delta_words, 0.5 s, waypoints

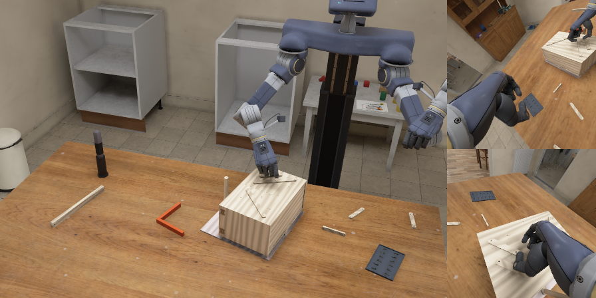R 211 1029 1462, 31 95 12, 15 7 -99, 12, tips 17 28 106, 17 66 108, 7 44 74, -10 40 66, -22 39 59. L 637 839 1351, -11 99 8, 74 2 67, 6, tips 17 -30 104, 19 -59 104, 6 -43 72, -10 -41 64, -21 -39 58. Base. Camera 1230, 1 53 85, 100 -2 0

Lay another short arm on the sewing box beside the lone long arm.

R right 0 open 1t500500500i500500500m500500500r500500500l500500500 L right 105 down 107 away 91 tipaway 13 cw 32 tipleft 1 open 6t500502502i499493504m500500502r500500502l500500501 B500500500
